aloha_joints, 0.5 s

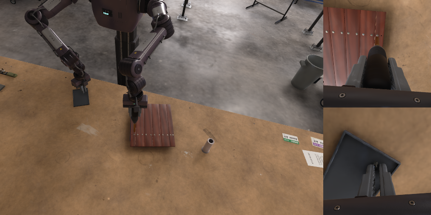R joints 62 35 -97 94 -67 -24 79, 400 -133 15, 0 0 -100, -91 41 0, 7. L joints 99 24 -117 46 -78 22 127, 642 291 234, 1 1 -100, 26 -97 0, 33. Torso joints 785. Base. Camera 1228 452 1038, -64 -4 -77, -21 97 12
[1.727, 0.419, -2.048, 0.798, -1.363, 0.384, 2.225, 0.30, 1.081, 0.619, -1.699, 1.647, -1.173, -0.426, 1.386, 0.06, 0.785, 0.000, 0.000, 0.000]

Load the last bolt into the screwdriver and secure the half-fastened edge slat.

[1.728, 0.417, -2.048, 0.795, -1.365, 0.386, 2.223, 0.00, 1.077, 0.624, -1.700, 1.647, -1.162, -0.425, 1.375, 0.00, 0.785, 0.000, 0.000, 0.000]
